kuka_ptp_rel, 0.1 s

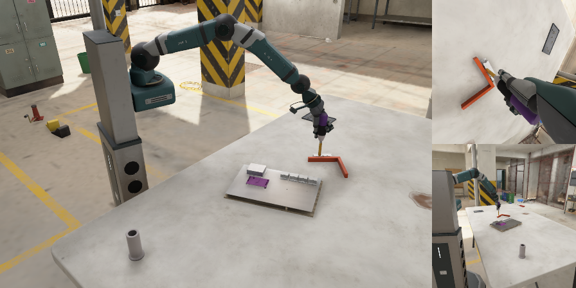R joints 38 65 68 9 -106, 625 -492 146, 13 -84 -53, 63 48 -61, 0, tips 71 93 78, 22 50 86, 5 42 73. Torso joints 716. Base. Camera -382 -1406 815, 41 78 -48, 87 -49 -4

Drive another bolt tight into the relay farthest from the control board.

PTP_REL {A1 0.05, A2 -0.17, A3 0.40, A4 -0.23, A5 -0.04}
